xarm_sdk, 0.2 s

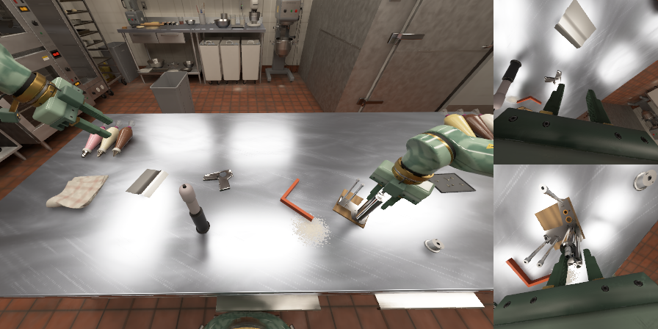R 427 -395 137, 0 0 -100, -78 -63 0, 30. L 561 397 308, 34 -33 -88, 92 29 25, 42. Base. Head 0 46. Camera 165 0 569, 69 0 -72, 0 -100 0
right.set_servo_cartesian([427.3, -394.9, 136.9, -179.9, -0.3, -51.1])
right.set_gripper_position(230)
left.set_servo_cartesian([561.2, 397.2, 307.7, 164.0, 23.7, 100.8])
left.set_gripper_position(323)
base.move(0.0, 0.0, 0.0)
head.move(0.0, 46.2)

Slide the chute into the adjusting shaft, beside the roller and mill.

right.set_servo_cartesian([427.7, -394.8, 139.5, -180.0, -0.3, -51.0])
right.set_gripper_position(300)
left.set_servo_cartesian([561.2, 397.4, 307.6, 164.0, 23.7, 100.8])
base.move(0.0, 0.2, 0.0)
head.move(-0.1, 46.3)
